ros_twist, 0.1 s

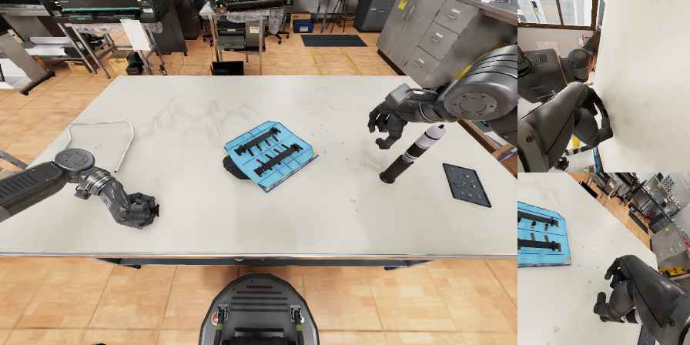R 499 -298 933, 0 0 -100, 100 0 0, 16, tips 17 26 106, 17 69 108, 6 43 74, -10 40 66, -21 39 60. L 360 310 763, 22 -71 -67, 96 29 0, 7, tips 17 -30 107, 18 -60 109, 6 -43 74, -10 -41 66, -22 -39 60. Base. Camera 156 1 1250, 59 1 -81, 1 -100 0

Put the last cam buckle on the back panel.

right_twist: {linear: {x: 0.004, y: 0.003, z: -0.002}, angular: {x: 0.00, y: 0.00, z: 0.00}}
right_gripper: {position: 0.016}
right_thumb: {thumb_x: 0.000, thumb_y: 0.000, thumb_z: 0.000}
right_index: {index_x: 0.000, index_y: 0.000, index_z: 0.000}
right_middle: {middle_x: 0.000, middle_y: 0.000, middle_z: 0.000}
right_ring: {ring_x: 0.000, ring_y: 0.000, ring_z: 0.000}
right_little: {little_x: 0.000, little_y: 0.000, little_z: 0.000}
left_twist: {linear: {x: 0.003, y: -0.008, z: 0.038}, angular: {x: 0.00, y: 0.00, z: 0.00}}
left_gripper: {position: 0.004}
left_thumb: {thumb_x: 0.000, thumb_y: 0.000, thumb_z: 0.000}
left_index: {index_x: 0.000, index_y: 0.000, index_z: 0.000}
left_middle: {middle_x: 0.000, middle_y: 0.000, middle_z: -0.010}
left_ring: {ring_x: 0.000, ring_y: 0.000, ring_z: -0.010}
left_little: {little_x: 0.000, little_y: 0.000, little_z: -0.010}
cmd_vel: {linear: {x: 0.000, y: 0.000}, angular: {z: 0.00}}
